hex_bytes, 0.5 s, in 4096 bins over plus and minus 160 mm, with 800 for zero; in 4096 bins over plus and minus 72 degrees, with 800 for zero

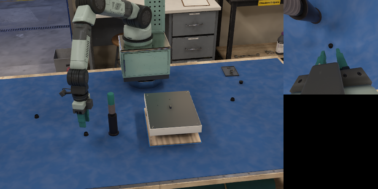R -280 950 1343, 1 100 0, -20 0 -98, 36. Camera 1024, -1 52 85, 100 3 0

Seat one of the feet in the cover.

80180693C8008008009F2
